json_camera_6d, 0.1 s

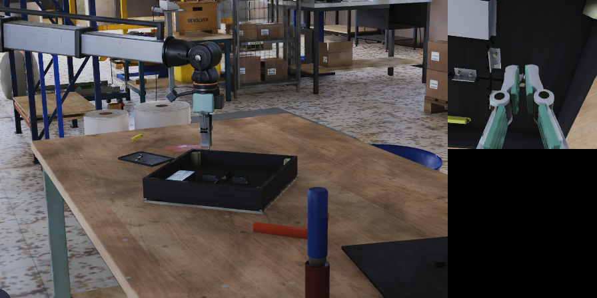R -47 -21 1986, 1 97 25, 20 -24 95, 6. Base. Camera 583, -2 -97 -25
{"arm": {"position": [-0.047, -0.021, 1.986], "rotation": [-0.979, -0.043, 0.197, 0.202, -0.243, 0.949], "gripper": 0.006}, "base": [0.000, 0.000, 0.000]}

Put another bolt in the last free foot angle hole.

{"arm": {"position": [-0.033, -0.018, 1.977], "rotation": [-0.912, -0.079, 0.402, 0.409, -0.232, 0.883], "gripper": 0.000}, "base": [0.000, 0.000, 0.000]}
